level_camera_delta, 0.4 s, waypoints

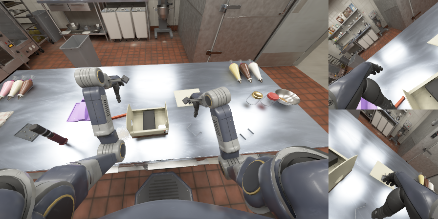R 166 499 379, 0 100 0, -7 0 100, 86, tips 15 -3 125, 21 97 125, 4 97 125, -13 98 121, -28 98 106. L -243 431 439, -1 100 9, 7 9 -99, 96, tips 15 12 123, 21 -106 124, 4 -106 125, -13 -107 122, -28 -104 102. Base. Camera 672, 0 80 59, 100 0 0

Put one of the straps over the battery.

R498501501500500500500t500500500i500500500m500501500r500500500l500501500 L498501501500500500500t500500500 B474480500
